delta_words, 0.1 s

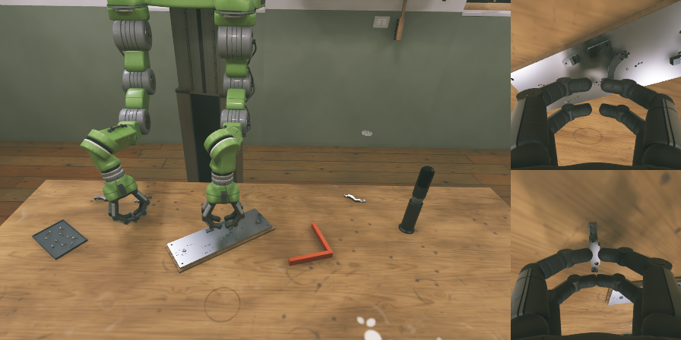R -367 677 748, 26 95 -15, 79 -13 59, 6, tips 18 -11 131, 18 11 131, -18 6 129, -18 -6 129. L -89 658 704, -3 99 -13, 98 5 17, 10, tips 18 13 130, 18 -13 131, -18 -13 131, -18 12 131. Base. Camera 717, 1 55 84, 100 -1 0

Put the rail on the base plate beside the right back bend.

R left 1 up 8 away 2 tipnear 2 cw 6 tipright 7 close 6t500505497i500492495m500496498r500503498 L left 25 up 7 away 6 tipaway 3 cw 3 tipleft 8 open 1t500501500i500500500m500498500r500502500 B500500500
